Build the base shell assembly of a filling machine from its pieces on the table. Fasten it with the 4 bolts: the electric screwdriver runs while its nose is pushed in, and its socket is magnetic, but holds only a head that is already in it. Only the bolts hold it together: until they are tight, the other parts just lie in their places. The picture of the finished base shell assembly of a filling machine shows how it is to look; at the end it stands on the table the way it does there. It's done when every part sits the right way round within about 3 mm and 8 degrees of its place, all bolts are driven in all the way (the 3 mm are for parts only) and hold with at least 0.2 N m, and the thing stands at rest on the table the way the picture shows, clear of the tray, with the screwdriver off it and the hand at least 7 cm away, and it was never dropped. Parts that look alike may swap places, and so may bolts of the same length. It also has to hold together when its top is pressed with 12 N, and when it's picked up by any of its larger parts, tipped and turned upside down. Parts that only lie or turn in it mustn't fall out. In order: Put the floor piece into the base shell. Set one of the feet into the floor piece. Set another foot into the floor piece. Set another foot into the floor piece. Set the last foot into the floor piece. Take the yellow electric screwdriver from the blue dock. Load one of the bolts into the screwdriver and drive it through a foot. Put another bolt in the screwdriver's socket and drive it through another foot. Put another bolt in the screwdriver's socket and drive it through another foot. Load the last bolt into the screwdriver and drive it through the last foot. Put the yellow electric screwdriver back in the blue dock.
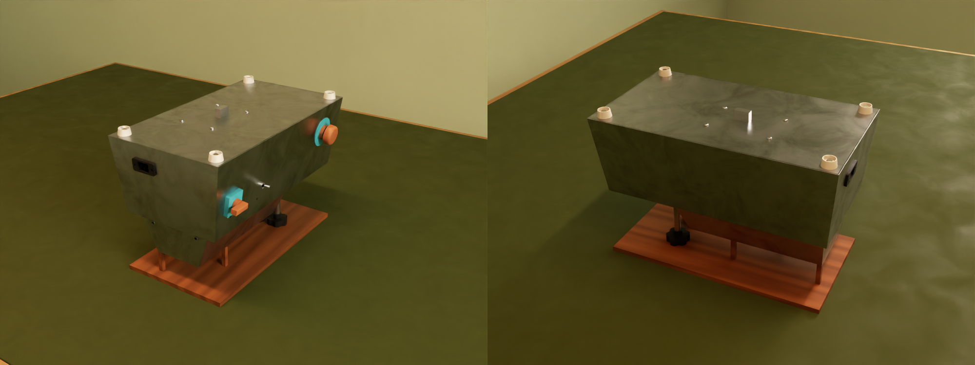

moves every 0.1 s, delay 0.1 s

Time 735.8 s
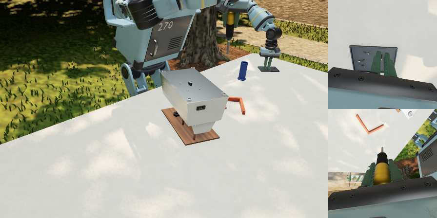C530 R564561511516586548405500532031e484543477 L661656637499600494401500516009e617560686

L500502499
L501502499
L501502499
L500500500
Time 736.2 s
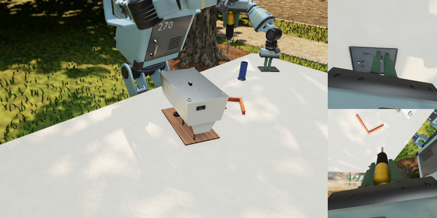C530 R564561511516586548405500532031e484543477 L662657636499600494401500516009e617560685

hold
hold
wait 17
L500500500500500500491
hold
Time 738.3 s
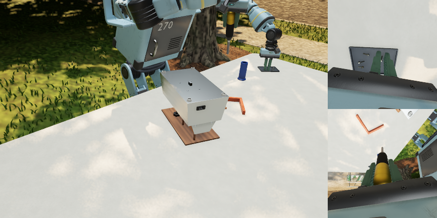C530 R564561511516586548405500532031e484543477 L662657636499600494401500516002e617560685

hold
hold
L500499500
L499491500499503500500
L498480498499506500500
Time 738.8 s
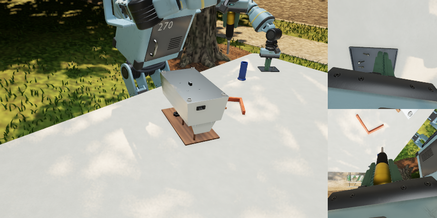C530 R564561511516586548405500532031e484543477 L661655636499600494402500518002e617559686

L492470489497514499500
L484464480494523498500
L476465472492530498500
L471470466491533497500
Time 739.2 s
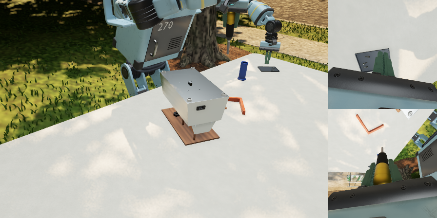C530 R564561511516586548405500532031e484543477 L655641628499599486412505548002e614553691

L468472462491535497500
L468472462491536497500
L467475462491536496500
L467478463490535495500
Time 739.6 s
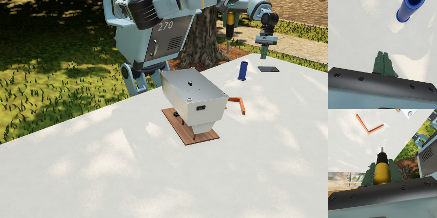C530 R564561511516586548405500532031e484543477 L641629612494597475451519585002e613552692

L465482463489534494500
L464486463489533492500
L464487461489533490500
L464488459488533489500
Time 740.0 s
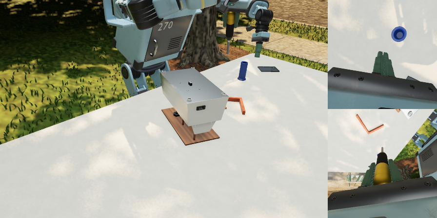C530 R564561511516586548405500532031e484543477 L625622595490593464502536593002e616554689

L465488458488532488500
L465488459488531486500e512511479
L465485459487530484500
L464483459487529482500
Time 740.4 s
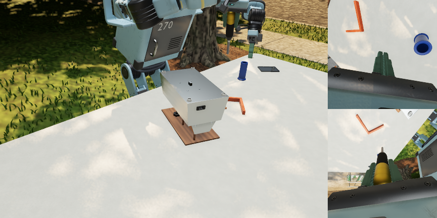C530 R564561511516587548405500532031e484543477 L610616577489587452552546572002e621559680

L464486460487528482500
L466486459487529483500
L466486460487529483500
L466486460487529482500e510513460
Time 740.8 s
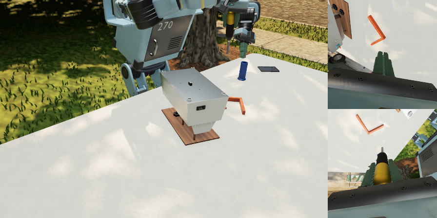C530 R564561511516587548405500532031e484543477 L594610559488580441588537531002e626567664

L465487461487528482500
L465487462487528483500
L468489466489525485500
L472490471490522487500
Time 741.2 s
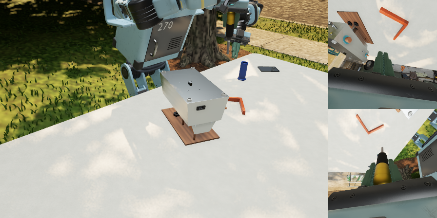C530 R564561511516586548405500532031e484543477 L579605542481572433598514487002e629571646

L479491478492517490500
L486494486495511493500
L492497493498505497500
hold
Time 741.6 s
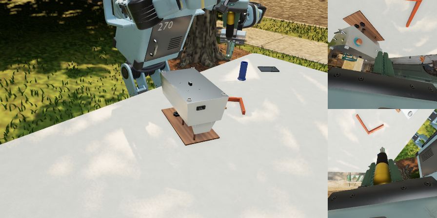C530 R564561511516586548405500532031e484543477 L572602535476569431595501468002e629572637

hold
L500500501500500500500
L500500500
hold
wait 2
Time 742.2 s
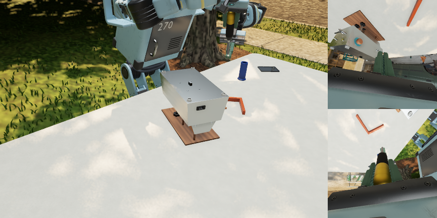C530 R564561511516586548405500532031e484543477 L572602535476569432595501468002e629572637

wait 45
R500499501
R501500502
R502501504
R503502505
R502502504
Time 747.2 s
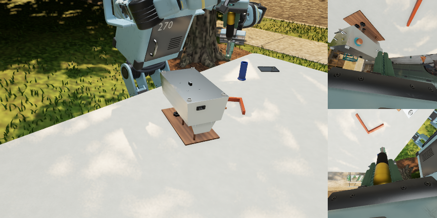C530 R564562512516586548405500532031e485544478 L572602535476569432595501468002e629572637

R502502504
R502501504
R502502504
R501502503 L500499501
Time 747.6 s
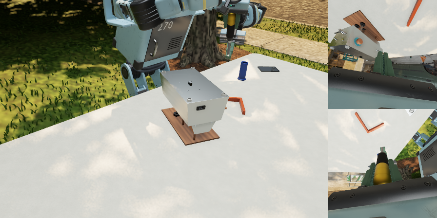C530 R565563514516586548405500532031e485544478 L572602535476569432595501468002e629572637

R501502502
R500501501
R500501501
R500501501
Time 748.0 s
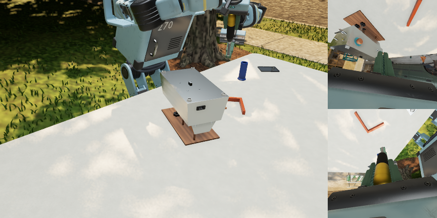C530 R566564515516586548405500532031e486545478 L572602535476569432595501468002e629572637

R501501501
R501500501
R500500501
hold
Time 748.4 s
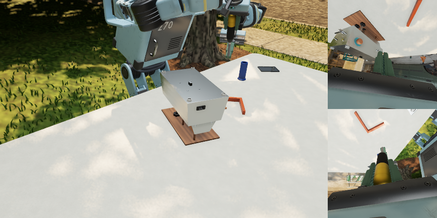C530 R566565515516587548405500532031e486545478 L572602536476569432595501468002e629572637

R500501501
hold
R500499500 L500499500
hold
hold
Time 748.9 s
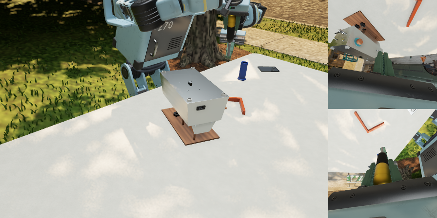C530 R566565515516586548405500532031e486545478 L572602536476569432595501468002e629572637

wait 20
R501499502
hold
R502500501
R502501499
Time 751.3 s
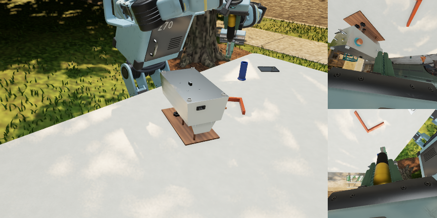C530 R566565515516587548405500532031e486545478 L573602536476569432595501468002e629572637

R500501498
R499501498
R497501499
R497501500
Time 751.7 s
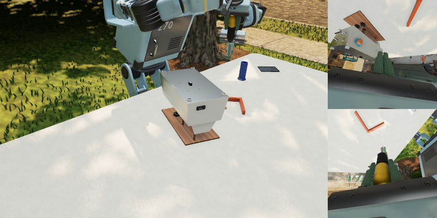C530 R566565515516586548405500532031e486545478 L572602536476569432595501468002e629572637

R497500502
R498500503 L500500500
R500499503
R501499503 L500499500
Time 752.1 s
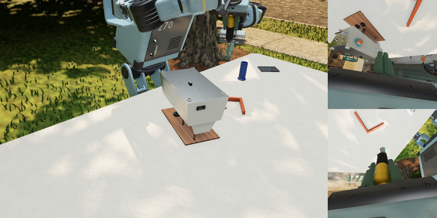C530 R565565515516587547405500532031e485545478 L572602536476569432595501468002e629572637

R503499503
R504499501
R503500500
R501500499
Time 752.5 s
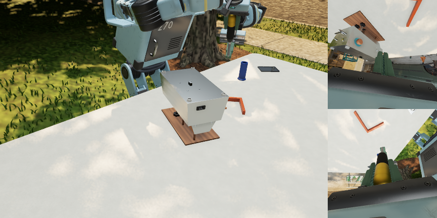C530 R566565516515587548405499532031e487545478 L573602536476569432595501468002e629572637

R500500499
R499500499
R499500499
hold
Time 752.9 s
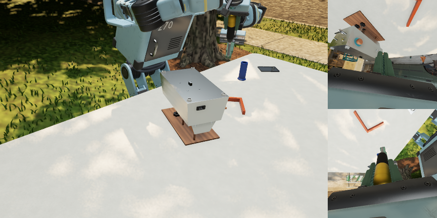C530 R566565515516586548405499532031e486545478 L572602536476569432595501468002e629572637

hold
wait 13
R500500500499499499500
R500500501498491494500
R500501501496482490500
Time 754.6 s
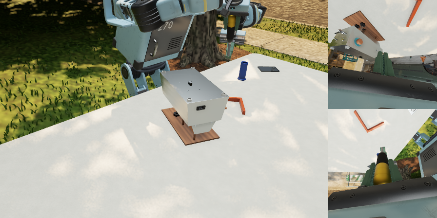C530 R566565515516586548404503526031e486546478 L573602536476569432595501468002e629572637

R500501501495478488500
R500501501496478488500
R499501501496478488500
R500501501496478487500
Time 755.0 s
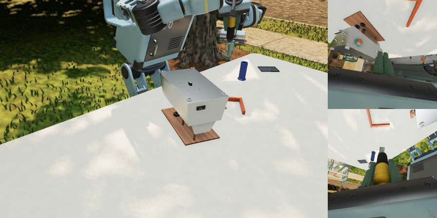C530 R566565516516586548403522492031e487548478 L572602536476569432595501468002e629572637

R500501501496477488500
R501501501496477488500
R500501501496478488500e501502500
R500501501496478488500
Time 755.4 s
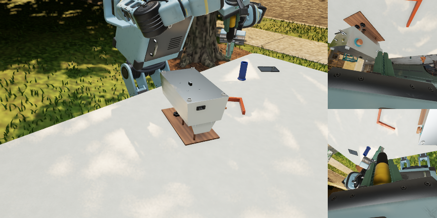C530 R566565516515586548417538458031e488550479 L573602536476569432595501468002e629572637

R500501501496478488500
R500500500496477488500
R500500500496477488500
R500500500496479488500
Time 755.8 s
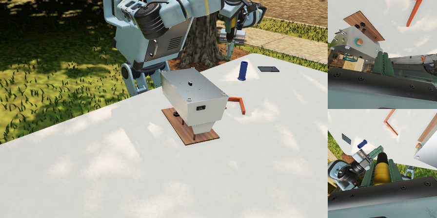C530 R566565516515586548445548431031e489552479 L572602536476569432595501468001e629572637

R500500500497488493500
R500500500499496498500
hold
hold
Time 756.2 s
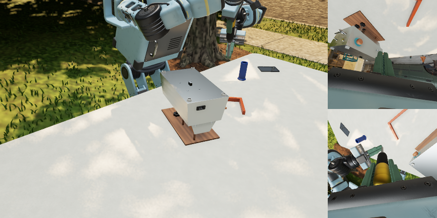C530 R566565516515586548456549425031e489553479 L572602536476569432595501468002e629572637

hold
L500499500
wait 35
L500500500500500500514
L500500500500500500508
hold
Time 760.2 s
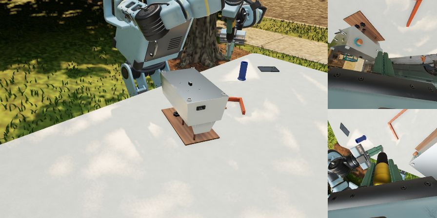C530 R566566516515587548456549425031e489553479 L573602536476569432595501468011e629572637

hold
hold
R499494496500501500500 L501496505
R497488489499503501500 L504490512500499501500
R494488476496510505500 L515493521503492506500
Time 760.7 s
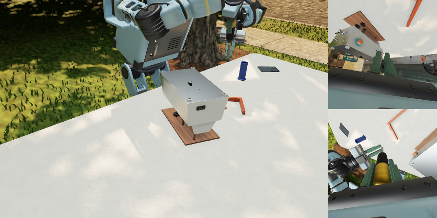C530 R566564514515587547455548425031e489551479 L573601537476569432595501468009e629571639

R492492463493519510500e490477497 L527502529507482512503
R490494453490525513500e487469497 L533510533509476516503
R488493449489527514500e487464499 L535515535511473518503
R487497448489528514500e488465500 L535517536512472520495
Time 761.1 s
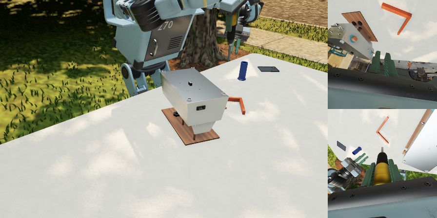C530 R562561497512594531428530438031e484539478 L585602550482572433598522497013e627567659

R488497448488529512500 L536515535511471520500
R489501448487529510500e496482503 L537517535511471519500
R491499450487527508500 L538514534511471518500
R491503455490521506500 L538516535511471519500
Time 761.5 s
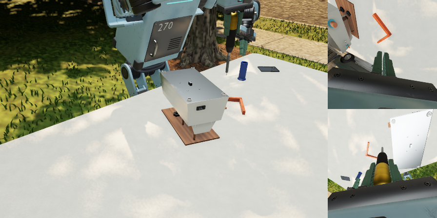C530 R557560474505599510404507472031e482529479 L601609565488578439578545543005e622560676

R493507463494513504500 L536517535511472520495
R494502471496507502500 L536514534511472519500
R496501481 L535515534511471519500
R498501490 L536515534511470518500
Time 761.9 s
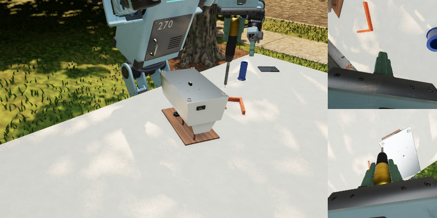C530 R553562459500600501401500490031e482530479 L617616580488585448535553577000e617555686

L537515534510470516500
L537516533509469515500
L538517533509468514500
L537517534509467513500
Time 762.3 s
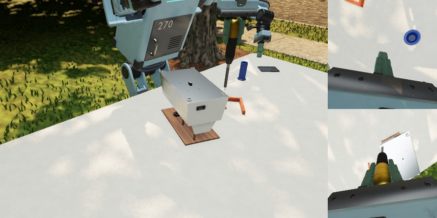C530 R553563457500600501401500490031e483530479 L633622595489589455482543589000e615552690

L535515534509467511500
L536516535508466510500
L536518534507466509500
L536518534507466509500
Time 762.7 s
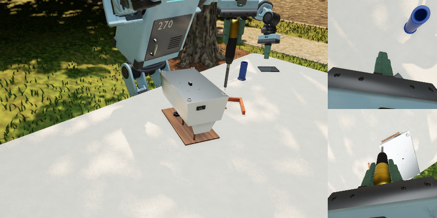C530 R553563457500600501401500489031e483530479 L649630610495592462434525571000e614552691

L536517534507466509500
L535517533507466509500
L535517533507467508500
L528520528506472507500
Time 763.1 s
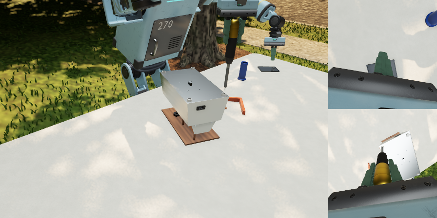C530 R553563457500600501401500489031e483530479 L665637625498596471404507529000e615555689

L517526518505479505500
L509526510503487503500
L503520504501493501500
L500511501501497500500
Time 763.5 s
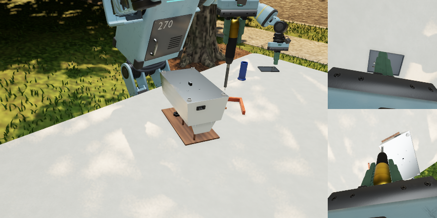C530 R553563457500600501401500489031e483530479 L672648632499597476400499501000e617560685

L500504500
hold
hold
hold
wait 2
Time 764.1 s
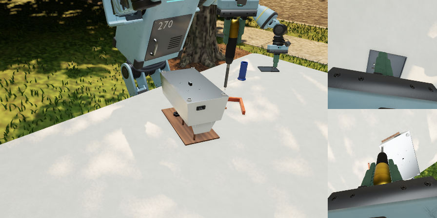C530 R553563457500600501401500489031e483530479 L672650632499597477400499500000e617560685

hold
hold
hold
hold
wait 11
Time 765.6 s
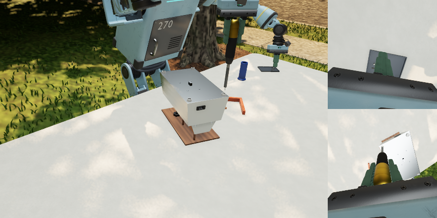C530 R553563457500600501401500489031e483530479 L672650632499597477400499500000e617560685

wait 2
R500499501
R500501503
R500502504
R499503504
R500503503
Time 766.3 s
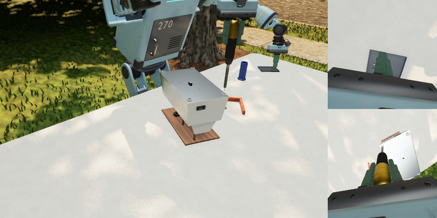C530 R553564458500600501401500489031e482530479 L672650632499597477400499500000e617560685

R500503502
R501503501
R500503500
R500503500
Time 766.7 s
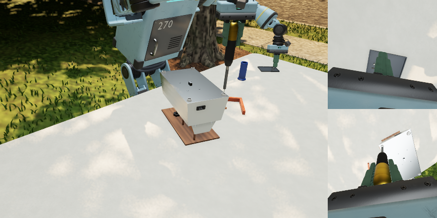C530 R553566459500600501401500489031e482531479 L672650632499597477400499500000e617560685

hold
R500500500
R500501500
hold
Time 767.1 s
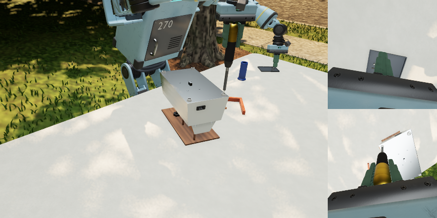C530 R553567459500600501401500489031e481532479 L672649632499597477400499500000e617560685

R500501500
hold
R500501500
hold
